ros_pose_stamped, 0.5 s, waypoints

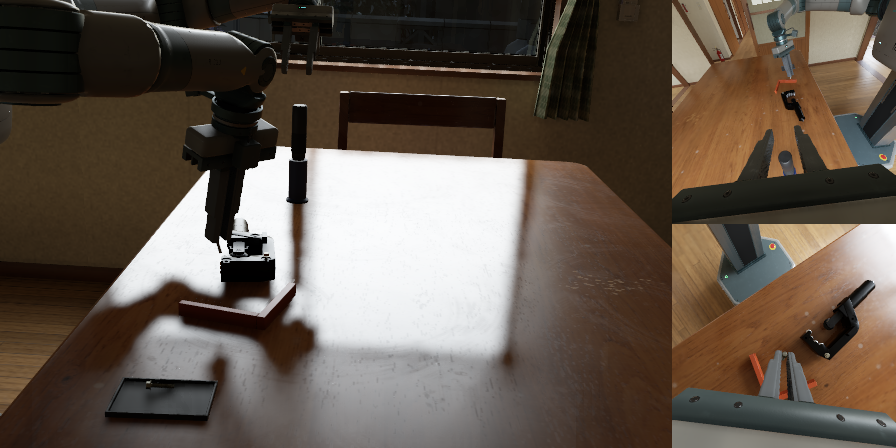R 541 -157 106, -16 15 -97, 69 73 0, 11. L 603 369 286, 0 -80 -59, -100 0 0, 38. Base. Camera 748 -1251 490, -3 95 -31, 100 5 4
right_pose: {position: {x: 0.5409, y: -0.1573, z: 0.1065}, orientation: {x: -0.366, y: -0.924, z: -0.041, w: 0.105}}
right_gripper: {position: 0.0107}
left_pose: {position: {x: 0.6028, y: 0.3686, z: 0.2860}, orientation: {x: 0.632, y: -0.631, z: 0.320, w: 0.317}}
left_gripper: {position: 0.0383}
base: {forward: 0.0000, left: 0.0000, turn_left: 0.000}

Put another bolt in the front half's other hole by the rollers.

right_pose: {position: {x: 0.5410, y: -0.0915, z: 0.0755}, orientation: {x: -0.350, y: -0.912, z: -0.080, w: 0.198}}
right_gripper: {position: 0.0000}
left_pose: {position: {x: 0.6026, y: 0.3688, z: 0.2858}, orientation: {x: 0.632, y: -0.631, z: 0.320, w: 0.317}}
